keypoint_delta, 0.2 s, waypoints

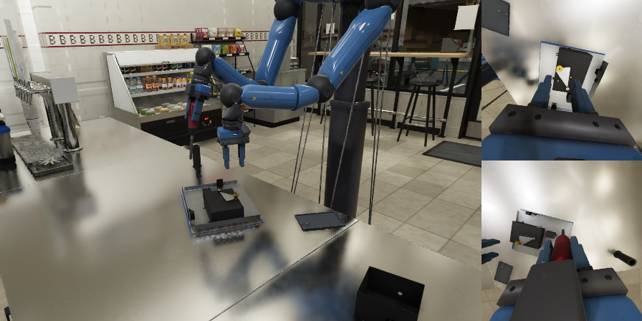R -190 267 1204, -26 94 -23, -64 0 76, 36. L -32 383 1007, 0 100 1, -96 0 -27, 40. Base. Camera 597, -1 35 94, 100 3 0

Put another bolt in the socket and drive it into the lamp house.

R501498499478501528523501473 L501500499500500501500500501 B500500500
